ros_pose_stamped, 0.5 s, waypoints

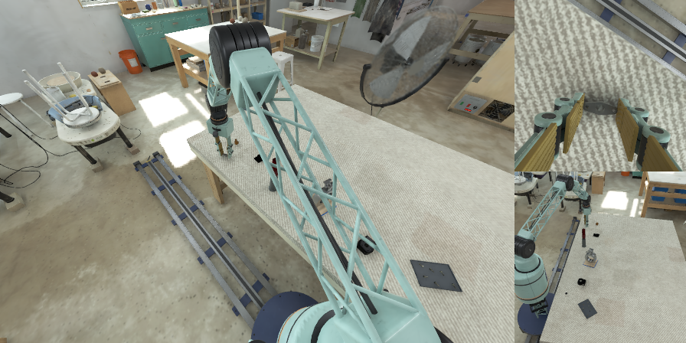R 805 588 34, 0 1 -100, 16 99 1, 46. Base. Head 12 50. Camera 56 226 820, 63 13 -77, 21 -98 0
pose: {position: {x: 0.8045, y: 0.5882, z: 0.0339}, orientation: {x: 0.083, y: 0.997, z: 0.003, w: 0.001}}
gripper: {position: 0.0460}
base: {forward: 0.0000, left: 0.0000, turn_left: 0.000}
head: {pan: 0.210, tilt: 0.874}

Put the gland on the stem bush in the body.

pose: {position: {x: 0.8031, y: 0.5747, z: 0.1673}, orientation: {x: 0.210, y: 0.978, z: 0.001, w: -0.003}}
gripper: {position: 0.0365}
